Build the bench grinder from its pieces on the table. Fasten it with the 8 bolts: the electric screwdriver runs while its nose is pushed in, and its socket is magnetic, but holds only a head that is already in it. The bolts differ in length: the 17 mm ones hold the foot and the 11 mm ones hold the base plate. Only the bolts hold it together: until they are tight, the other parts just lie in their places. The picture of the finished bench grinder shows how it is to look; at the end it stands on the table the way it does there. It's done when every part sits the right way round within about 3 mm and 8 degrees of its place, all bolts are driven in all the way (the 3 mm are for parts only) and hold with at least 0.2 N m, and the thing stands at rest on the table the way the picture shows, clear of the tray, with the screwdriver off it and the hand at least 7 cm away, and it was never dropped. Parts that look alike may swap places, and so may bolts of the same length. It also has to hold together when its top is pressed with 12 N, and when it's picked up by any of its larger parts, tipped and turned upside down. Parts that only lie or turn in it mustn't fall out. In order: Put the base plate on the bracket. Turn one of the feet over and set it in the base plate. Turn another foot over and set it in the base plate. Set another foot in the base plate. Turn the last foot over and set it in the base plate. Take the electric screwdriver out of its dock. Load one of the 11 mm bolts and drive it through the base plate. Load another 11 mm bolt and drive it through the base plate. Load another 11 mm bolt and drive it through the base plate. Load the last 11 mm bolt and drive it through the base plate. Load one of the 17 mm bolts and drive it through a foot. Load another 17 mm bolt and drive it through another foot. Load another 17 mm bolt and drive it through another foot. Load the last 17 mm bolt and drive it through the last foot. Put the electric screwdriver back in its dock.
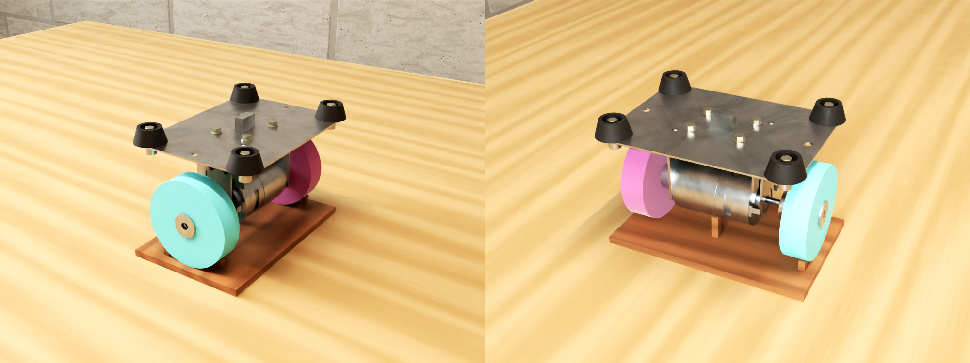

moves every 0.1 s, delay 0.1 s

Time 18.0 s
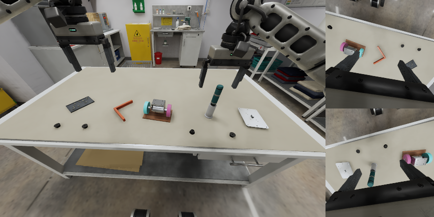C542 R556555337500600500400500508110e600531289 L449541343500600500400500508110e404515294 E503542

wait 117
R500499500
R500495500
R500492500
R499490500e499489499
R499491500
R500494500
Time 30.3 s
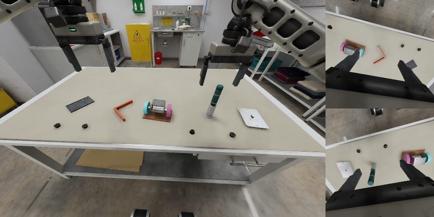C542 R556552337500600500400500508110e600528289 L449541343500600500400500508110e405515294 E503542

hold
hold
hold
hold
B506500500
B520500500
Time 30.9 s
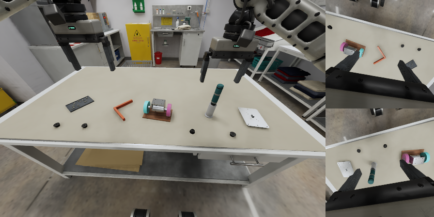C542 R556550337500600500400500508110e599526289 L449540343500600500400500508110e405515294 E503542

B536500500
B548500500
B552500500
B548500500
B537500500
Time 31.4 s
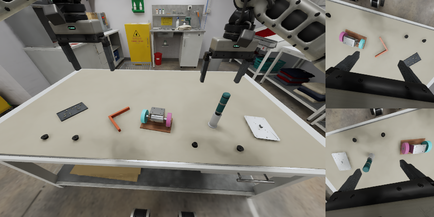C542 R556550337500600500400500508110e599526286 L449540343500600500400500508110e404515291 E503542

R500499499 B521500500
hold
hold
hold
hold
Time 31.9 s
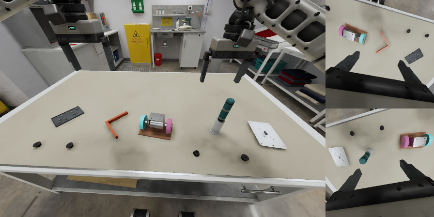C542 R556550337500600500400500508110e599526289 L449540343500600500400500508110e405515295 E503542

hold
hold
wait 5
R500505500 L500505500
R500513500e500513500 L500513500e500514500
R500521500e499522500 L500521500e501522500
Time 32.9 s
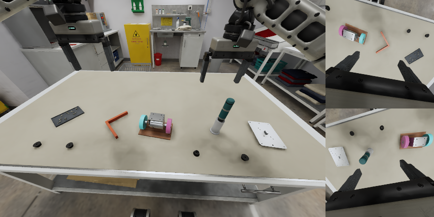C542 R556550337500600500400500508110e600526289 L449541343500600500400500508110e405515294 E503542

R500523500e499525500 L500523500e501524500
R500519500 L500518500e501519500
R500511500 L500512500
hold
hold
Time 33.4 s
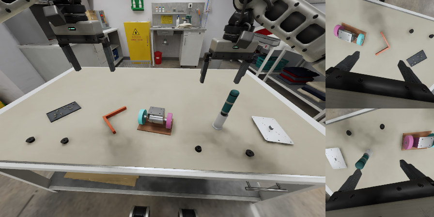C542 R556550337500600500400500508110e600527289 L449541343500600500400500508110e405515294 E503542

hold
R500501500
hold
hold
E498500
E481500
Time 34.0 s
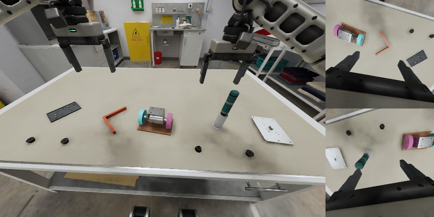C542 R556551337500600500400500508110e600527289 L449541343500600500400500508110e404516294 E503542

E453500
E426500
E415500
E427500
hold
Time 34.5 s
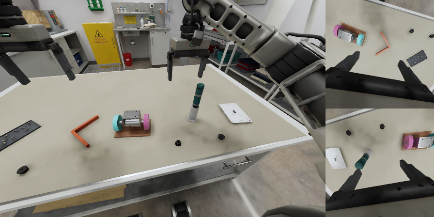C542 R522551348500600500402500479110e578527315 L418541323500600500402500478110e390516263 E486542

hold
hold
hold
hold
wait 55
R501500501500502500500 L499502499500498499500
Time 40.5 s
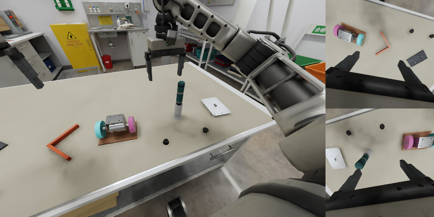C542 R509551350500600500405500468110e568527323 L408541313500600500405500467110e387516250 E479542

R504501502500506500500e506493498 L497505496500494497500e496499491
R509501504499512500497e512488496 L492511491501488494494e491497481
R515501507499520501500e516486495 L486518485501480491500e486502470
R519501510499527501496e520485493 L481525480501474488493
R523502512498532501500e521483491 L478530477500469487500
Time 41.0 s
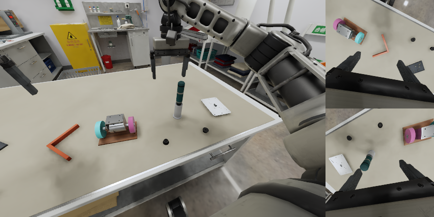C542 R514552352499600499400499490103e572523321 L403548308510599502416510447099e383516243 E479542

R526502512498535501497e521486491 L478532476499467487495
R527504512498537501500 L478532476499466487500
R527508511498537500497 L479531476498466487496
R528514511498536500500 L479531474497466488500
R529519512499536500496 L479530473497466489495
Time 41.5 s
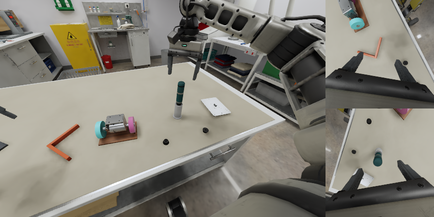C542 R528555358497600496416499554097e583519317 L391565296530595512467522408090e375527220 E479542

R530522512499536499500 L478530472496466489500
R530523512498536499497 L477531472496466490495
R530522512498537499500e517506492 L478532473496466490500
R530522511499537499497 L480531472495466491495
R530522510499536499500 L480531470495465491500e511508464
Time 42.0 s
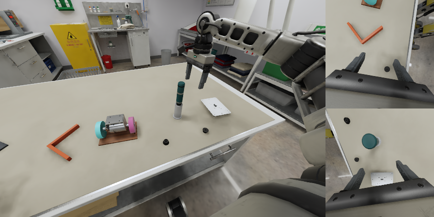C542 R544567363495600496468502595087e593525313 L379582281535590527532515407075e376534198 E479542

R531523510499536499496 L479530469495466492496
R531522509499536499500e514507492 L479527471496469493500
R531522508499536499497 L482522477497475495500e510501479
R532523509499536498500e511505492 L488516484497482497500
R533523509499537498497 L493509491498489498500e504505492
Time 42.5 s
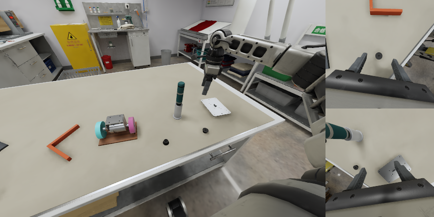C542 R561578368495600497535504594080e600528308 L368595267529588538578501437071e381534182 E479542

R532520509500537498500e509503493 L497503496
R533523507500536498496 L499502498500499500503e501503498
R532522506500536498500
R532523505500535498500 L501500500500501500497
R529520505501531498500
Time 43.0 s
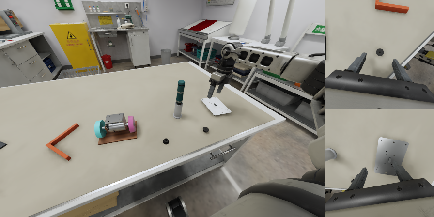C542 R578589371497600499586503551073e605532305 L367596265527588539582500443074e383535180 E479542

R525516504500525498497e503501497
R518511502500517498500 Le500500500
R510506502501509499500
R504503500500504500500
R501499500500501500500
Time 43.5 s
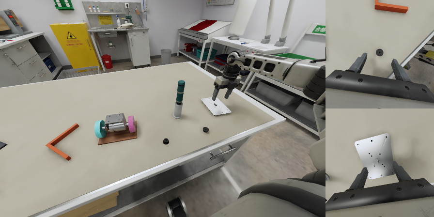C542 R588596372500600500598500519070e606534303 L367596265528588539581500442070e383535180 E479542

hold
hold
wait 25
R499502500500500500484
R497507501
R495512501500499500461
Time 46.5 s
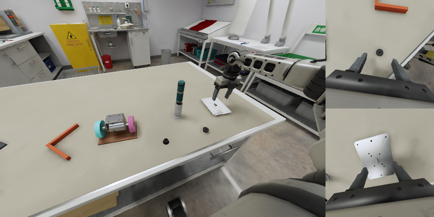C542 R588596372500600500598500518068e606534303 L367596265528588539581500442070e383535180 E479542

R494517501
R494519501500499500493
R497518501
R500514500
R500510500
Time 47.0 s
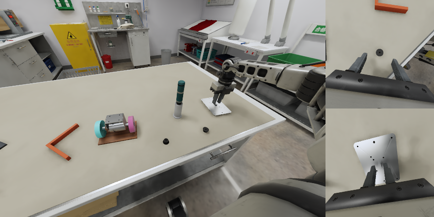C542 R586603373500600500598500520022e604537305 L367596265528588539581500442070e383535180 E479542

R500506500
R500503500
R500502500500500500503
R500501500500500500485
hold
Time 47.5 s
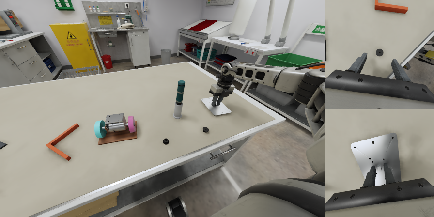C542 R586607373500600500598500520023e604538305 L367596265528588539581500442070e383535180 E479542

hold
hold
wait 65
R500498500e500495500
R499494500
R498486499
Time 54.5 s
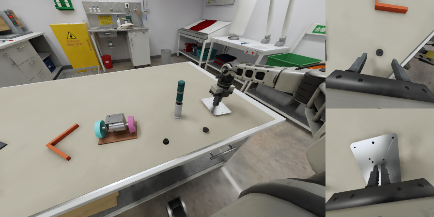C542 R586608373500600500598500520008e604537305 L367596265527588539581500442070e383535180 E479542

R497477498500499500500
R493469496500497500500
R487464492500496500500
R481461488500494500500
R477460485500492500500
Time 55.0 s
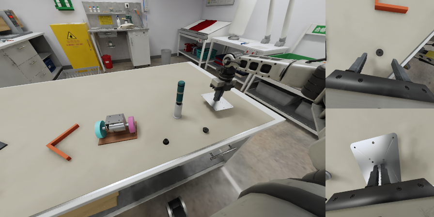C542 R582596371500600500597500523008e606533303 L367596265528588539581500442070e383535180 E479542

R475461484500492500500
R475460485500492500500
R475459486500491500500
R474458487500491500500
R473458486499491500500
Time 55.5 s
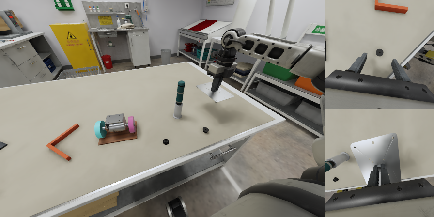C542 R569574364500600500593500538008e607528302 L367596265528588539581500442070e383535180 E479542

R473459485499491500500
R472462483500491500500e490483505
R470467481500490500500
R467475480500489500500
R464484479499488501500
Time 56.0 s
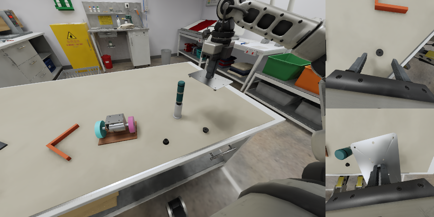C542 R554554355500600500585500553008e601520306 L367596265527588539581500442070e383535180 E479542

R460492478499486501500
R457497477500485500500
R457500476500485500500
R458500476500486500500
R458501476500486500500e476491510
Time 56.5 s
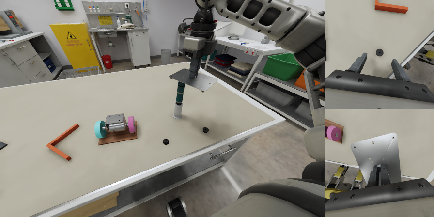C542 R532549344500600500568500573008e592517311 L367596265527588539581500442070e383535180 E479542

R457503475500485500500
R458506474500485500500
R458510474499486501500
R458514475499487501500
R459517476500486500500
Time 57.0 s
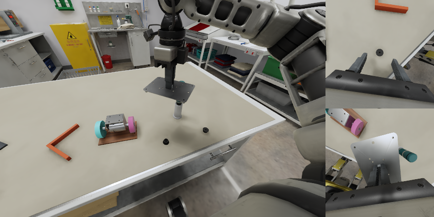C542 R509552331500600500546500589008e578514317 L367597265527588539581500442070e383535180 E479542

R459517477500486500500
R459517478500487500500
R460518477500487501500e463502504
R461519475500486501500 Le500503500
R462519475500486501500
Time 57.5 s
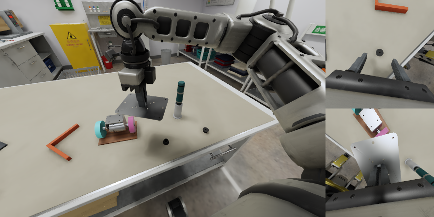C542 R487563319500600500523500597008e558516322 L367597265527588539581500442070e383535180 E479542

R462519475500487500500
R461518476500487500500
R461519477500487500500
R464517479500488501500
R470514482500489501500
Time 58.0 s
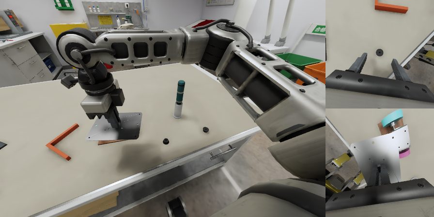C542 R468571308501600500500500600008e536520321 L367596265527588539581500442070e383535180 E479542

R479510487500492500500
R486506492500495500500
R493502497
hold
hold
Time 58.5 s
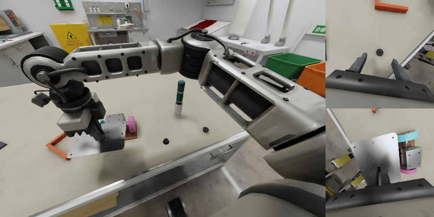C542 R455577301501600500485500599008e525523317 L367596265527588539581500442070e383535180 E479542

hold
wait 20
R500499501
R500499507
R499500516
R499501527500499500500
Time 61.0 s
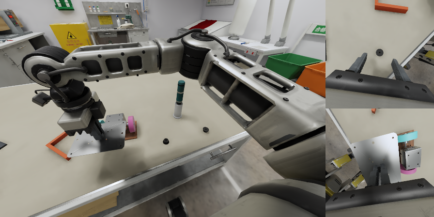C542 R455577302500600500485500599008e525523317 L367596265528588539581500442070e383535180 E479542

R499501534
R499501539500499500500
R499502539
R499503537501499501500
R499504532
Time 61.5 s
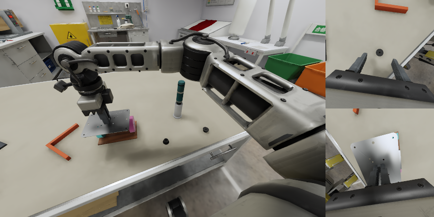C542 R455578320500600499483501599008e527525318 L367596265527588539581500442070e383535180 E479542

R499508521500499500500
R499511510
R500510503
R500507501
R501505500
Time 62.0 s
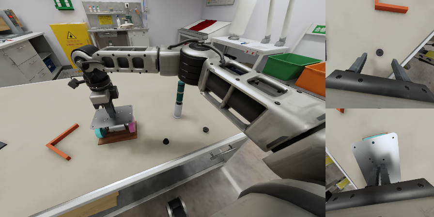C542 R455583330500600499482501598008e526528318 L367596265528588539581500442070e383535180 E479542

R500503499
R500502499
hold
R500501500
R500501500
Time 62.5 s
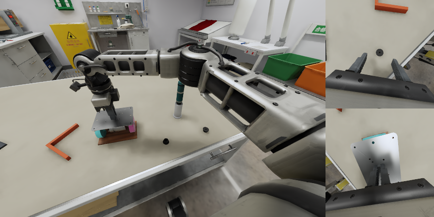C542 R455585330500600500482500598008e526529319 L367596265528588539581500442070e383535180 E479542

R500501500
R500501500
R500501500
hold
hold
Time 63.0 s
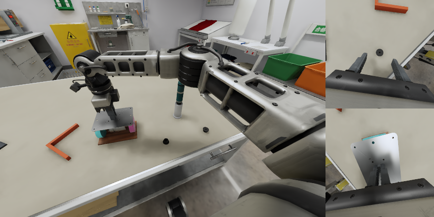C542 R455585330500600500482500598008e526529319 L367596265528588539581500442070e383535180 E479542

R500500500
hold
R500501500500500500511
hold
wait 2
R500498500500500500513
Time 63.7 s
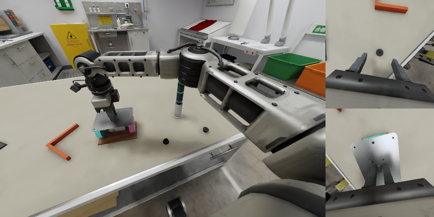C542 R455586330500600500482500598019e526529319 L367596265528588539581500442070e383535180 E479542

R500495499
R500488499500500500525
R500479499
R500475500500500500513
R500479500
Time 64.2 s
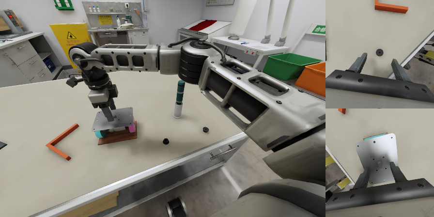C542 R455579330500600500482500598069e526527318 L367596265528588539581500442070e383535180 E479542

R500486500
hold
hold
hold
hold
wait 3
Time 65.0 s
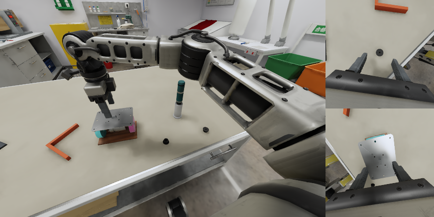C542 R455574330500600500482500598070e526524318 L367596265528588539581500442070e383535180 E479542

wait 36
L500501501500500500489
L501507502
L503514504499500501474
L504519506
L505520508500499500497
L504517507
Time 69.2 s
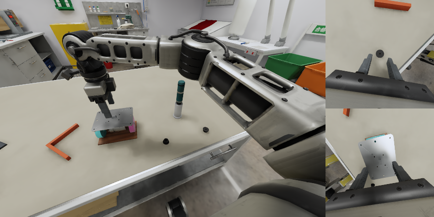C542 R455574330500600500482500598070e526524318 L369601267527589538581500442043e382535182 E479542

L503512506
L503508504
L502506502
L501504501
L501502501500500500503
